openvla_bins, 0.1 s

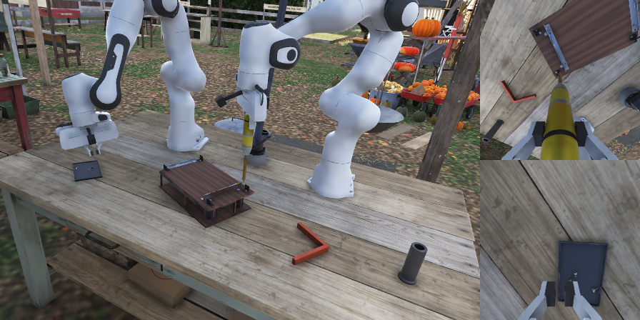R -552 -31 1245, 13 93 33, -87 26 -41, 10. L 29 -117 1014, -6 90 43, -25 -43 87, 34. Camera 648, 8 -90 -43

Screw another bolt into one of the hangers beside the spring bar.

120 136 134 134 129 141 32 128 131 130 128 128 128 0
